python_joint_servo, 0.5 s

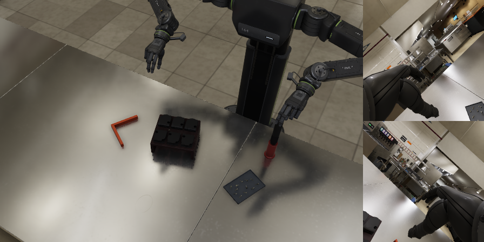R joints 101 78 -102 126 34 -44 67, 548 -271 347, 49 7 -87, 86 12 50, 68, tips 13 -1 105, 20 80 106, 6 80 105, -9 34 55, -18 33 50. L joints 89 78 -88 126 34 -46 65, 548 269 345, 49 -7 -87, -86 12 -50, 69, tips 13 2 105, 20 -80 105, 6 -80 106, -8 -34 56, -18 -33 50. Torso joints 749. Base. Camera 1447 382 1326, -56 -33 -76, -50 86 0
right.servo_j([1.769, 1.360, -1.774, 2.205, 0.588, -0.773, 1.173])
right.gripper.move(0.068)
right.move_thumb(0.013, -0.001, 0.105)
right.move_index(0.020, 0.080, 0.106)
right.move_middle(0.006, 0.080, 0.105)
right.move_ring(-0.009, 0.034, 0.055)
right.move_little(-0.018, 0.033, 0.050)
left.servo_j([1.550, 1.358, -1.539, 2.205, 0.591, -0.800, 1.127])
left.gripper.move(0.069)
left.move_thumb(0.013, 0.002, 0.105)
left.move_index(0.020, -0.080, 0.105)
left.move_middle(0.006, -0.080, 0.106)
left.move_ring(-0.008, -0.034, 0.056)
left.move_little(-0.018, -0.033, 0.050)
torso.move(0.749)
base.move(0.000, 0.000, 0.000)

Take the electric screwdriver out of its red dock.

right.servo_j([1.648, 1.363, -1.678, 2.205, 0.548, -0.771, 1.179])
right.gripper.move(0.069)
right.move_little(-0.018, 0.032, 0.050)
left.servo_j([1.418, 1.355, -1.435, 2.205, 0.550, -0.800, 1.132])
left.move_thumb(0.012, 0.001, 0.105)
left.move_ring(-0.008, -0.034, 0.055)
left.move_little(-0.018, -0.033, 0.049)
torso.move(0.702)
